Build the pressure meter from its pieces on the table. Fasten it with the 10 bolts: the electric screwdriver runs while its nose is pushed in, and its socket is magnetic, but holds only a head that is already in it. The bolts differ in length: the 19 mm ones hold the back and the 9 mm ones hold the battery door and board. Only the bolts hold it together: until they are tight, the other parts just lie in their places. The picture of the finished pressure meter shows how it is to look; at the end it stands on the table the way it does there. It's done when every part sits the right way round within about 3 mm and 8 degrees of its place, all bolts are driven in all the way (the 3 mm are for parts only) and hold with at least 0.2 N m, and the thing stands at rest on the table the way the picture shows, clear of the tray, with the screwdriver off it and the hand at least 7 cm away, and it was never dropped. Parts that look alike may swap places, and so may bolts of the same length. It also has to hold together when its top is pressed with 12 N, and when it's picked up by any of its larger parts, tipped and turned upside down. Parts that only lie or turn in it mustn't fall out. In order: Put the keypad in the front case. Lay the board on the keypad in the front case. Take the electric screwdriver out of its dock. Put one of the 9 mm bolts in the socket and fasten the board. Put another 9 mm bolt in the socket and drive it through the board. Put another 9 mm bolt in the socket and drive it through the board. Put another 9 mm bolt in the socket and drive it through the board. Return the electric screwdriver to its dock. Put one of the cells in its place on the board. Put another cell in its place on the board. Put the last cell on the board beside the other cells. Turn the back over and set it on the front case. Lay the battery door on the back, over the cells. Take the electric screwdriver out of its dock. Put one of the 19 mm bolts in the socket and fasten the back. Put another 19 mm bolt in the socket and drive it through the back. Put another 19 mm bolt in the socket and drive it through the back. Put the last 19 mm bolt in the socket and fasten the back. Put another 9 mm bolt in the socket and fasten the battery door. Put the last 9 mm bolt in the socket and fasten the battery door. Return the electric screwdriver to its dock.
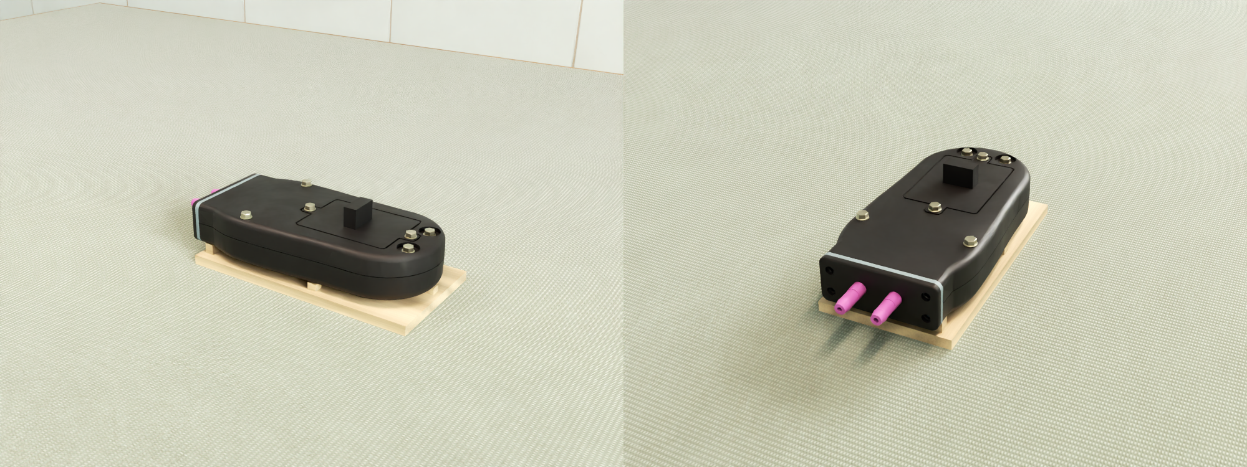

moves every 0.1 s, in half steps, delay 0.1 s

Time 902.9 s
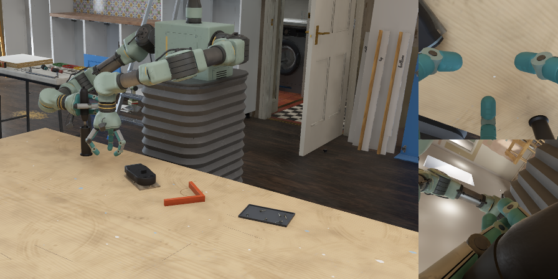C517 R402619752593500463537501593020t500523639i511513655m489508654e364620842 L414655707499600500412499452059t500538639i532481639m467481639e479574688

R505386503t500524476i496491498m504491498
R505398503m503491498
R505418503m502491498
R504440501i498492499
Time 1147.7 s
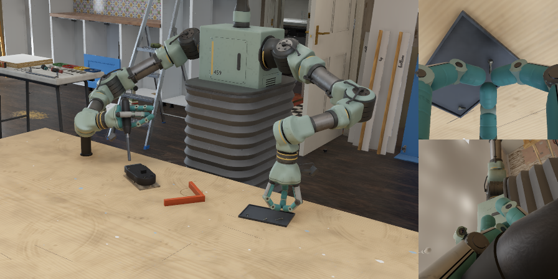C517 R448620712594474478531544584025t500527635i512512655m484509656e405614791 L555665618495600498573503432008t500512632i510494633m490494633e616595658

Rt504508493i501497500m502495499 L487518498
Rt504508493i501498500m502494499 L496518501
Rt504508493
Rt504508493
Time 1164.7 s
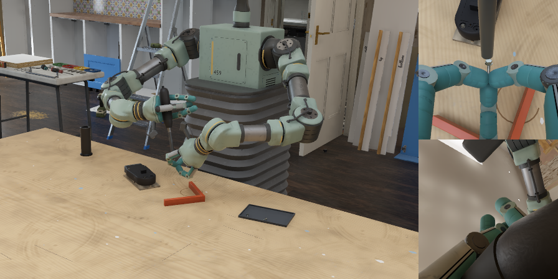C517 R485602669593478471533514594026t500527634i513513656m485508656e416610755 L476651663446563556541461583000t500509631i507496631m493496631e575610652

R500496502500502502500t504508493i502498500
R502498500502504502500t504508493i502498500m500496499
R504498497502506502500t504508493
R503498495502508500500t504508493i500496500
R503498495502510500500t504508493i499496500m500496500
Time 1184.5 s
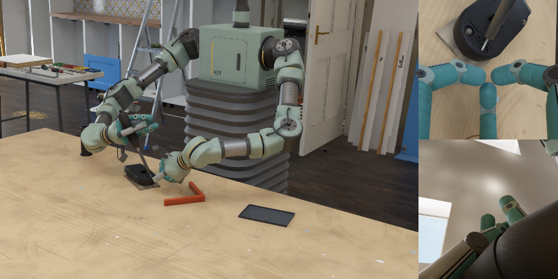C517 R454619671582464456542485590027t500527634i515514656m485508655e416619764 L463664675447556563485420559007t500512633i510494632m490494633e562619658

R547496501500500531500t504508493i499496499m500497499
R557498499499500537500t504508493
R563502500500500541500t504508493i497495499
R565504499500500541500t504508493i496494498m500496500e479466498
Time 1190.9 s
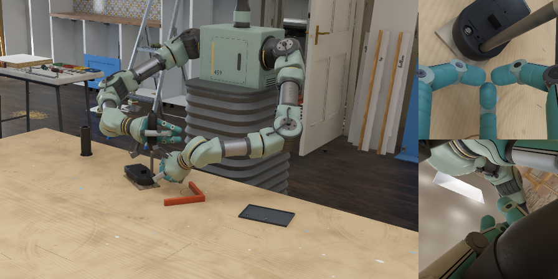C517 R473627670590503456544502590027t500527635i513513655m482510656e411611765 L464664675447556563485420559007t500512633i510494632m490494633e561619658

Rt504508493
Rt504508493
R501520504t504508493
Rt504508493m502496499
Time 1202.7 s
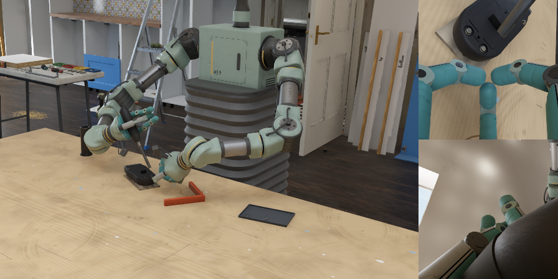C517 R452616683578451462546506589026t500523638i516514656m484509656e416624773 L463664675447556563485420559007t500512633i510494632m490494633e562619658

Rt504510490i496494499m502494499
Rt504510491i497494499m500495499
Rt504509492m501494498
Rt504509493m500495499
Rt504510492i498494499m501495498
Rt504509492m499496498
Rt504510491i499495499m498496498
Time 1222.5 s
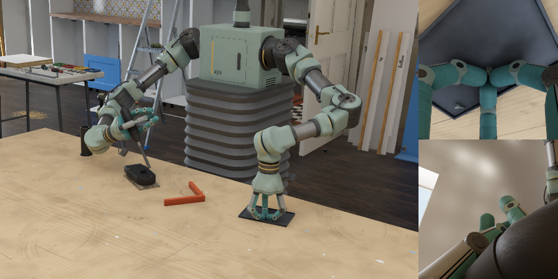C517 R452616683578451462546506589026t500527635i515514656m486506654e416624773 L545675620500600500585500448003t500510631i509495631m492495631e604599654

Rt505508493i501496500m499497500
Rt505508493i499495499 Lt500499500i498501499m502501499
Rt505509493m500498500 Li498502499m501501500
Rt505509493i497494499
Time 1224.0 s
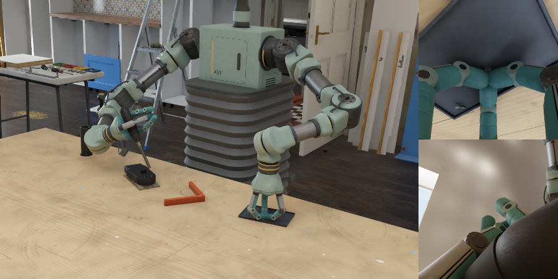C517 R452616683578451462546506589025t500527635i512511654m483509656e416624773 L545675620500600499585500448000t500508631i507496631m493496631e605599654

Rt505509493m501494499
Rt505509492m502494498
Rt505509492
Rt505509492i501498501 Li498504498
Rt505509492
Rt505508493m499497500 L503492504
Rt505508493 L505476503
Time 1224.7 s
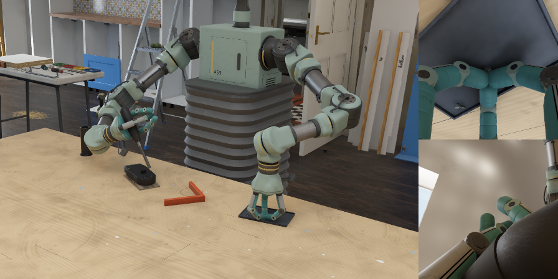C517 R452616683578451462546506589024t500527635i514512654m487506654e416624773 L545675620500600499585500448000t500508631i507496631m493496631e605599654

Rt505508493i500498500 L501460504500506500500
Rt505508493i499498500m499497500 L497446505501512504500i497502498m503501498
Rt505508493 L488448511501528506500
Rt505508493i502499501 L481460516504546509500
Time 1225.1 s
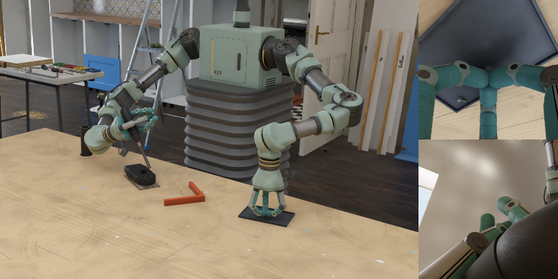C517 R452616683578451462546506589024t500527635i513512654m486507655e416624773 L545670620499600500584501445000t500508631i507496631m494496631e606596654

Rt505508493i501499501m499497500 L469472520506566511500
Rt505508493 L463480521507580515500
Rt505508493i498497500m501497500 L458484523507588517500
Rt505508493i497496500m500497500 L458486525507592517500
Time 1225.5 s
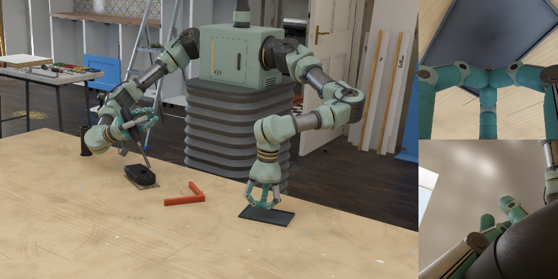C517 R452616683578451462546506589027t500527635i515514656m485507655e416624773 L539666623493600505556508418000t500508631i507496631m494496631e605594653

Rt505508493i497495499m500497500 L456486527506592519500
Rt505508493 L458486527502592522500
Rt505508493i497494499 L458486527501592524500
Rt505508493i498495499 L458486527499592527500
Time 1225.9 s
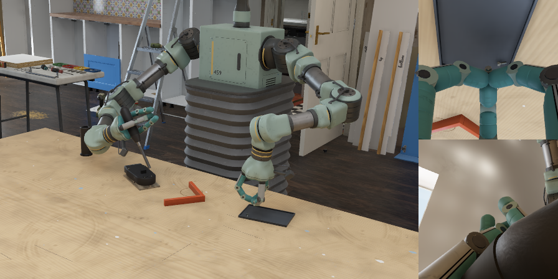C517 R452616683578451462546506589026t500527635i513513656m484508656e416624773 L533664627487598512510514401000t500508631i507496631m494496631e603594652

Rt505508493m500497500 L456486527498592529500
Rt505508493 L456486527498590529500
Rt505508493i499495499m501496499 L458486527496590529500
Rt505509493m504494498 L458486527494590532500
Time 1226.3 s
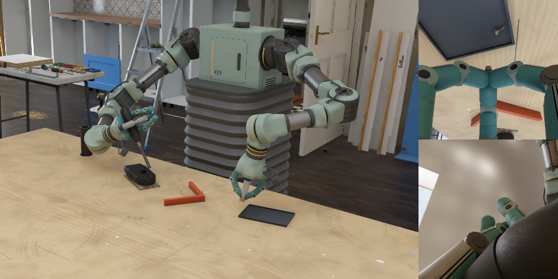C517 R452616683578451462546506589026t500527635i512512655m483510656e416624773 L526662631480596519461510408000t500508631i507496631m494496631e600594651

Rt505509493 L460486526490588534500
Rt505510491m501496499 L458486527491588536500
Rt505510491 L458486525489586537500
Rt505510491m499497500 L458486525489586537500
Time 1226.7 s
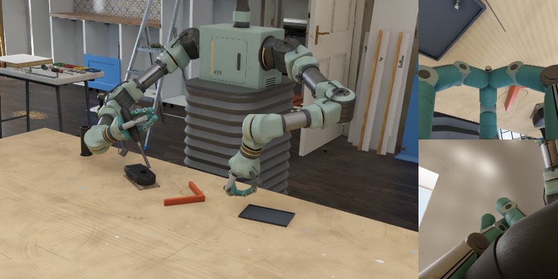C517 R452616683578451462546506589022t500525636i511512655m486508655e416624773 L520661634474593525427498431000t500508631i507496631m494496631e598594650

Rt505509492 L458486523485586540500
Rt505509492i500496500m499496500 L458486523484584542500
Rt505509492 L458486523482584544500
Rt505509492i500497500 L460488524482582544500
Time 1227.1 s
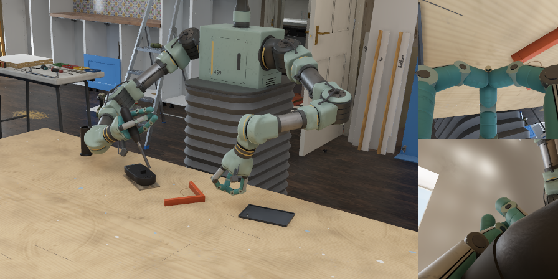C517 R452616683578451462546506589025t500527634i512512655m485509656e416624773 L513659638468589532407478471000t500508631i507496631m494496631e595595650

Rt505508493 L460488526481582547500
Rt505508493 L458488527481580547500
R510490500501498504500t505508493i500496500 L458486527479580549500
R522482498500492508500t505508493m500495499 L458486527475578550500
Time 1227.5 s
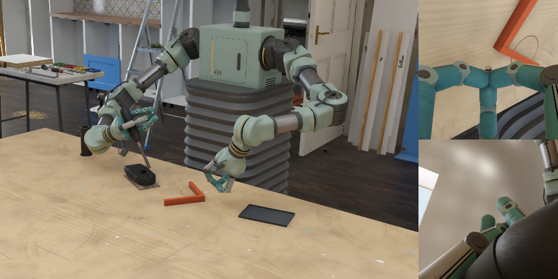C517 R452616683578451462546506589026t500527634i513512655m484509656e416624773 L507657641463585538412455514000t500508631i507496631m494496631e592597649

R539470492498488513500t505508493 L458488527474576552500
R557462487497482517500t505508493i499496500 L458488527474574554500
R566456483498480521500t505508493i498495499 L458488527474574554500
R571452480498478523500t505508493 L458488527472572554500
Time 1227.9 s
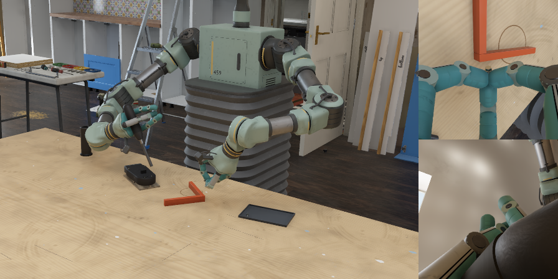C517 R458612682583455468540509591028t500527634i516514657m485508655e415621768 L500656645457579543440439552000t500508631i507496631m494496631e589599649

R569450480499478525500t505508493i493492497 L458488527470572557500
R571450480499478525500t505508493i498495499 L458488527468568557500
R570450482498478523500t505509493 L458486527467568560500
R570450482498478523500t505509493i501497499 L458486527467566561500
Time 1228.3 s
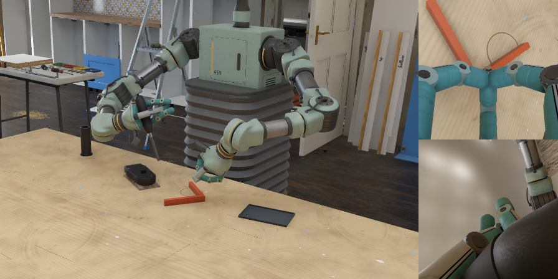C517 R469606679591465478528513595024t500527635i511512655m485508655e415614760 L494654649452573549483438576000t500508631i507496631m494496631e585601650

R570450484498478523500t505510491i501497499 L455486531467564561500
R571452486499478525500t505510491i501497499e510440435 L447486539469560559500
R565464487498480521500t505510491i501497499 L439484551473548548500
R553484488497484517500t505509492i502496498 L435482562481532530500
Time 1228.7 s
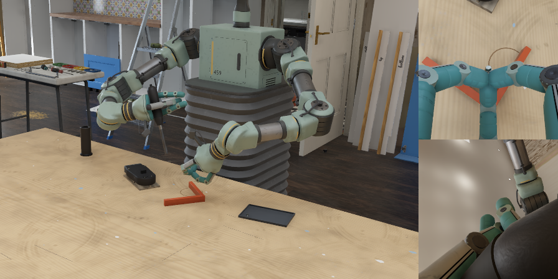C517 R481599676597477491513517598024t500526635i512512656m485508655e416606751 L485652654447565555532456584000t500508631i507496631m494496631e581605650

R537506491498490513500t505510492 L439484563
R523520493t505509492i498494497 L450486555
R511522496t505509492i503498499m499497500 L467490539498502502500
R506514499t505509492i506499501 L482494524
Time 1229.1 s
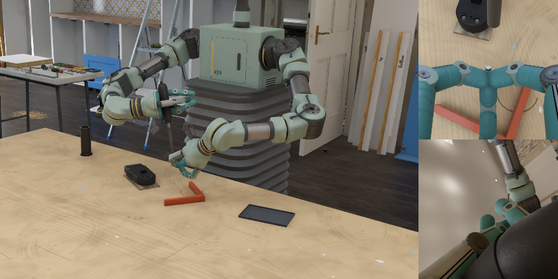C517 R486601674598482496508518598023t500527635i510510653m485508655e419605747 L477650663447564556541462583000t500508631i507496631m494496631e575607651

Rt505508493i507500501
Rt505508493i508501502
Rt505508493i501498501m501496499
Rt505508493
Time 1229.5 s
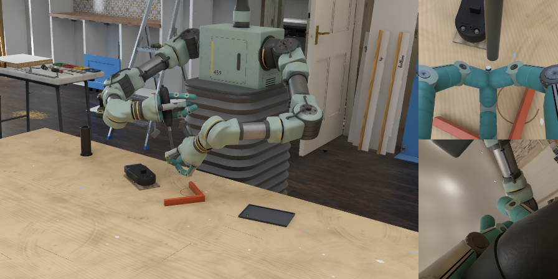C517 R486602674598482496508518598028t500527635i516513655m484508656e420605746 L476650664447564556541462583000t500508631i507496631m494496631e575607651

Rt505508493i498496500
Rt505508493
Rt505508493i499497500
Rt505508493i501498500
Rt505508493i500498500
Rt505508493
Rt505508493m500497500
Rt505508493i499497500
Rt505508493i498496499m500497500
Rt505508493i497495499
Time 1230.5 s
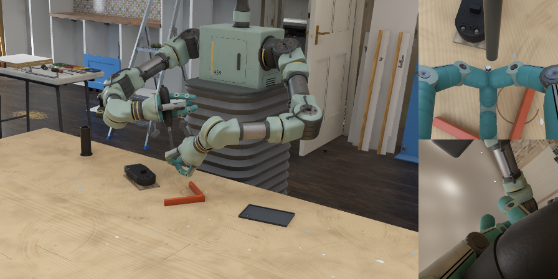C517 R486602674598482496508518598025t500527635i512512655m484508656e420605746 L476650664447564556541462583000t500508631i507496631m494496631e575607651

Rt505508493
Rt505508493
Rt505508493i497496499
Rt505508493
Rt505508493
Rt505508493
Rt505508493i499496500m501495499
Rt505508493
Rt505508493i500496500
Rt505508493
Rt505508493
Rt505508493
Rt505508493
Rt505508493
Rt505508493i500496500
Rt505508493
Rt505508493i500496500m499497500
Rt505508493i499495499
Rt505509493i498494499
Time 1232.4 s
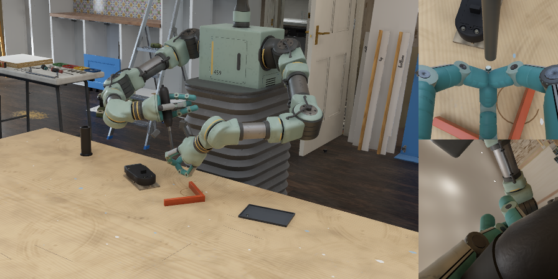C517 R486602674598482496508518598028t500527635i516515657m485508656e420605746 L476650664447564556541462583000t500508631i507496631m494496631e575607651

Rt505509493i496493498
Rt505510491i496494498
Rt505510491i499495499m501495499
Rt505510491i498494498
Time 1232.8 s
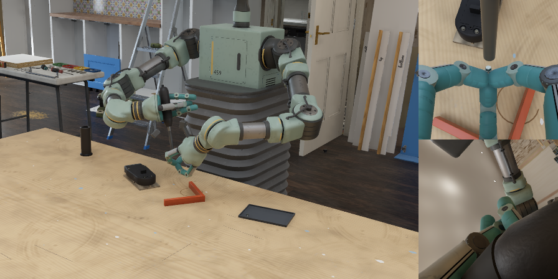C517 R486602674598482496508518598024t500526635i512512655m485508655e420605746 L476650664447564556541462583000t500508631i507496631m494496631e575607651

Rt505510491i500495499
Rt505509492
Rt505510492i501496499
Rt505509492i501496498
Rt505509492i502496498
Rt505510491i502496498
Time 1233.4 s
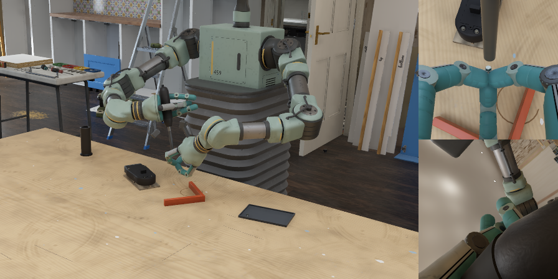C517 R486602674598482496508518598023t500527635i510511654m485508655e420605746 L476650664447564556541462583000t500508631i507496631m494496631e575607651

Rt505508493i502496498
Rt505508493i503498499
Rt505508493
Rt505508493
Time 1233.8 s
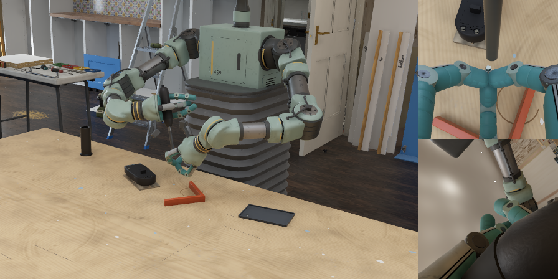C517 R486602674598482496508518598024t500527634i512510652m485508655e420605746 L476650664447564556541462583000t500508631i507496631m494496631e575607651

Rt505508493i504500501
Rt505508493
Rt505508493i501498501
Rt505508493i500498501
Rt505508493
Rt505508493i499498501
Rt505508493
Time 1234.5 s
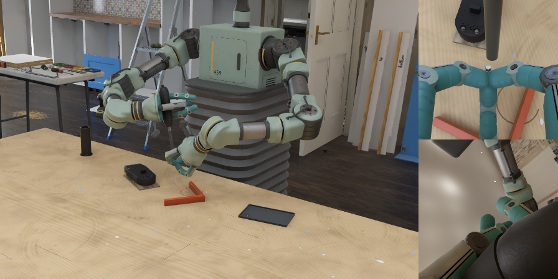C517 R486602674598482496508518598025t500527634i513512654m485508655e420605746 L476650664447564556541462583000t500508631i507496631m494496631e575607651

Rt505508493
Rt505508493
Rt505508493i498497500
Rt505508493
Rt505508493i499497500
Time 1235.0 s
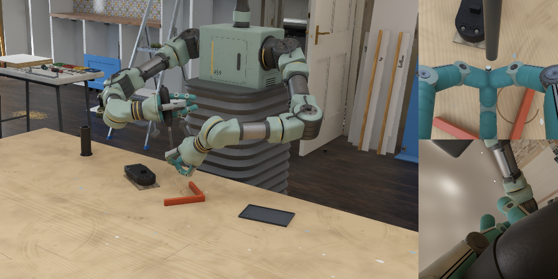C517 R486602674598482496508518598026t500527634i513513655m485508655e420605746 L476650664447564556541462583000t500508631i507496631m494496631e575607651

Rt505508493
Rt505508493
Rt505508493
Rt505508493i498495499
Rt505508493m499497500
Rt505508493i498495499
Rt505508493
Rt505508493
Rt505508493m501496499
Rt505508493
Rt505508493m501496499
Rt505508493
Rt505508493
Rt505508493
Rt505508493
Rt505508493
R502500502t505508493
R506506497498500502500t505508493
R507510495t505508493
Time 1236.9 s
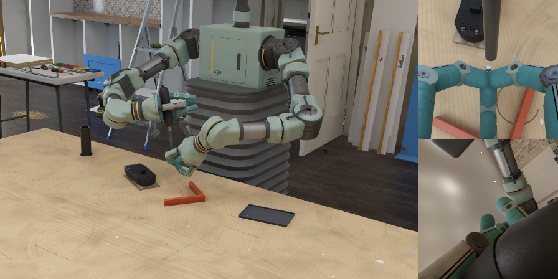C517 R486602673598482496508518598025t500527634i512512655m485508655e420605746 L476650664447564556541462583000t500508631i507496631m494496631e575607651

R509512494496502503500t505508493
R509510496t505508493
R506506499t505508493m500497500
R502504502t505508493
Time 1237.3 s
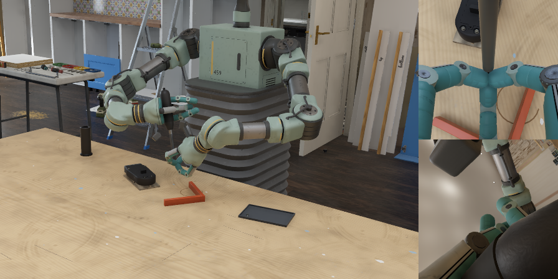C517 R487605672598482495508519598025t500527634i512512655m485508655e421606745 L476650664447564556541462583000t500508631i507496631m494496631e575607651

R501502504500500502500t505508493
R499500504t505508493i500495500
R499500504t505508493
Rt505508493
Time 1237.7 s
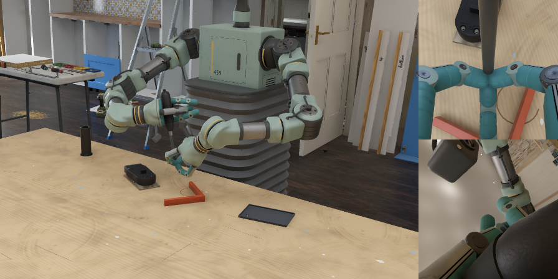C517 R487605672598483495508519598027t500527635i515513656m484508656e422607745 L476650664447564556541462583000t500508631i507496631m494496631e575607651

R501498504t505508493i500496500
R501498504t505508493
R501498506t505508493
R499498506t505508493
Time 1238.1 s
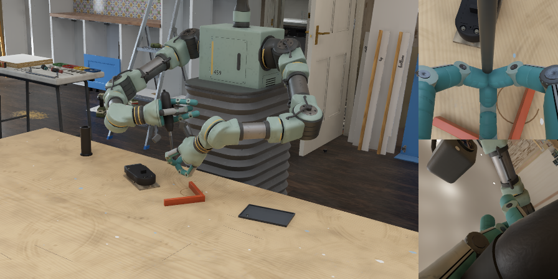C517 R487606672598483495508519598029t500527635i517515657m484508656e422607745 L476650664447564556541462583000t500508631i507496631m494496631e575607651

R497500507498500500500t505508493i496494499
R488500513491500494500t505508493m501496499
R478500523483500487500t505508493i495494498
R470502532478500480500t505508493
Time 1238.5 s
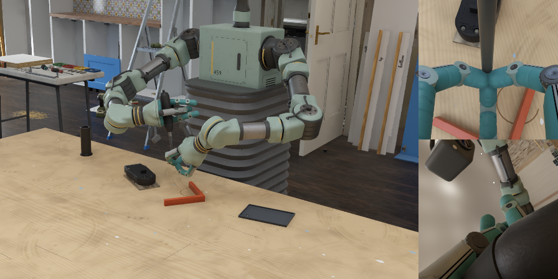C517 R485606674598479496509523597026t500527635i514513656m485508655e422608746 L476650664447564556541462583000t500508631i507496631m494496631e575607651

R465502538473498475500t505508493 L499494504
R465506539473498475500t505508493i496494498
R467506537473498475500t505508493
R472508534475500478500t505508493 Lt500498499
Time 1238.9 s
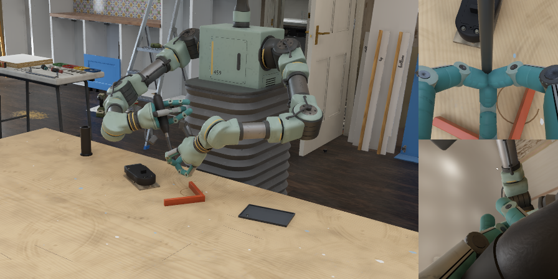C517 R480607679594467499512533594023t500527635i511511654m485508655e423614749 L476650664447564556541462583000t500508631i506495631m494496631e575607651

R476508531478500480500t505508493i498495499
R486502521t505508493
R496494511493498495500t505508493m499497500 Li497503498
R505484503501498504500t505508493i500496499 Lm503502499
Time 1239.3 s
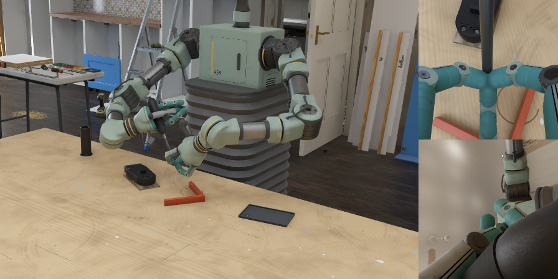C517 R477608682591459502516539591023t500527635i510511654m485508655e424617750 L476650664447564556541462583000t500508631i506495631m494496631e575607651

R508478498506498509500t505508493
R508474498508500511500t505508493 Lt500498499
R508474498508500511500t505508493
R506478501t505508493i500497500
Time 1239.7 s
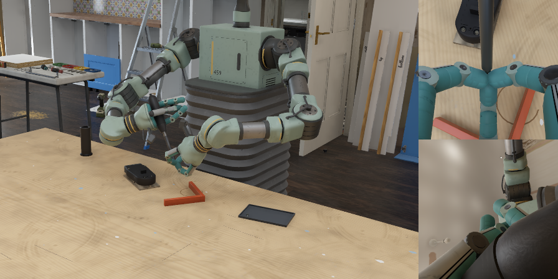C517 R478605681593463501513536592023t500527635i509510653m484508656e422615750 L476650664447564556541462583000t500508632i506496632m494497631e575607651

Rt505508493 Lt500497499
Rt505508493i501497501
Rt505508493m501496500
Rt505508493i501498501 L500500502i496503497m503502498
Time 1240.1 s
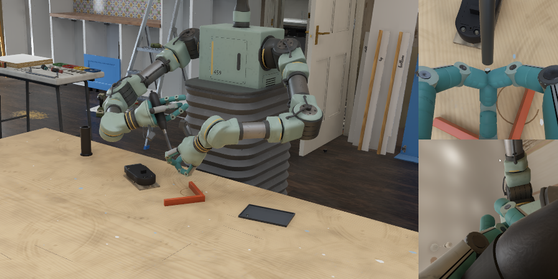C517 R478604681593464501513535593026t500527635i512512655m483509656e421614751 L476650664447564556541462583000t500507632i506495632m494497631e575607651

Rt505508493i502498501
R501496504500500502500t505508493i502498500m501496499
Rt505509493i498496499m502495499
Rt505509493i495494498
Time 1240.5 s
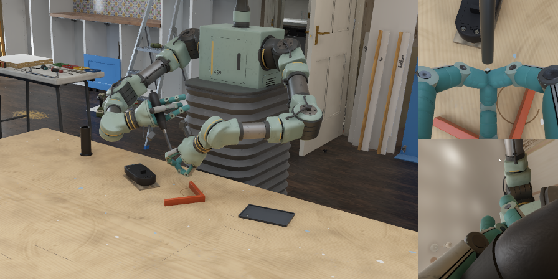C517 R478604681593464501513535593026t500525637i514514656m483510656e421614751 L476650664447564556541462583000t500507632i506495632m494497631e575607651

Rt505510491i494493498m503494499 L501496504
Rt505510490i500496499m501495499
Rt505510491i502496499m502494499
Rt505509492m501495499
Rt505509493m502494498
Rt505509492i503497499m500495499
Rt505509492i503497499m501494498
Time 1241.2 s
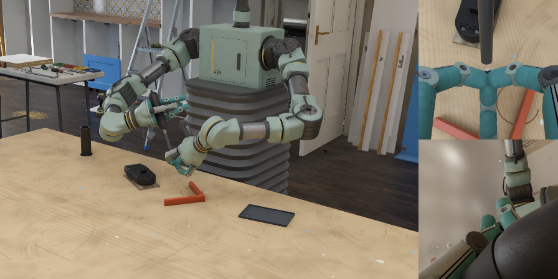C517 R478604681593464501513535593025t500527635i512513656m485508656e421614751 L476650664447564556541462583000t500507632i506495632m494497631e575607651

Rt505509492i503497499m499495499
Rt505509493i504497498m499495499
Rt505509493m498496498
Rt505509492i501495497
Rt505510491i503496498m498496498
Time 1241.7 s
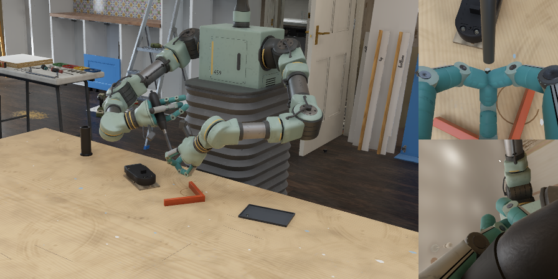C517 R478604681593464501513535593022t500525637i512511653m487507655e421614751 L476650664447564556541462583000t500507632i506495632m494497631e575607651

Rt505509491i503498499m499495497
Rt505508492i504499500m498496498
Rt505508493i502499501m498497499
Rt505508494
Rt505508494i500499501m496500501
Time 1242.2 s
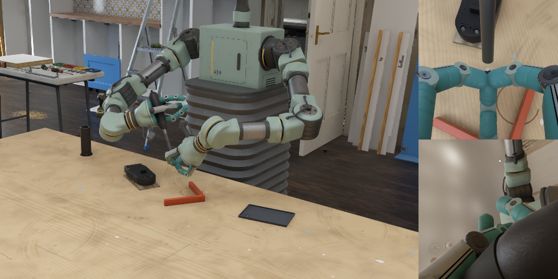C517 R478604681593464501513535593025t500528634i514511653m486505652e421614751 L476650664447564556541462583000t500507632i506495632m494497631e575607651

Rt505508493m499499501
Rt505509492i499499501m497500502
Rt505509492m500499501
Rt505508493
Rt505509492
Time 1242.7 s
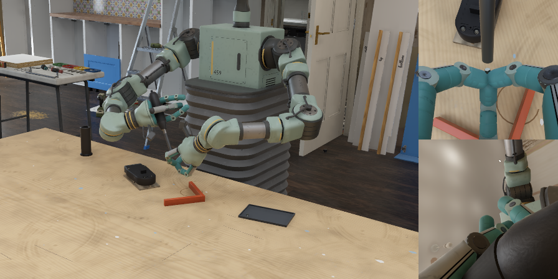C517 R478604681593464501513535593027t500528634i514513655m485508654e421614751 L476650664447564556541462583000t500507632i506495632m494497631e575607651

Rt505508492i498497500m502497500
Rt505508492
Rt505508493
Rt505508494m502497500
Rt505508494i497497500
Rt505508493i497496500
Rt505509492m501497500
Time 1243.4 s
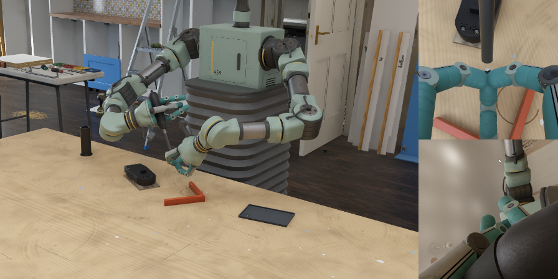C517 R478604681593464501513535593027t500525636i515515656m484509656e421614751 L476650664447564556541462583000t500507632i506495632m494497631e575607651

Rt505509492i498496500
Rt505509492i497495499
Rt505509492i495494499m501496500
Rt505509492
Rt505509492m503494499
Rt505508493i497494499
Rt505508493i498495499m504493498
Rt505508493m504493498
